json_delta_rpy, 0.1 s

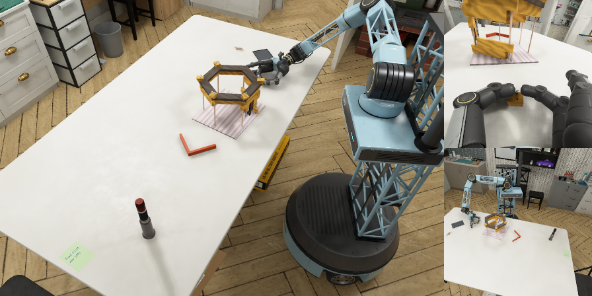R 505 -459 31, 72 64 -26, 68 -73 8, 9, tips 0 -17 158, 30 102 173, 0 15 161, -30 103 173. Base. Camera 569 1095 1154, 6 -68 -73, -100 -10 0

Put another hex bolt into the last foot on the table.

{"arm": {"ring": {"ring_x": 0.0, "ring_y": -1.3, "ring_z": 0.3}}}
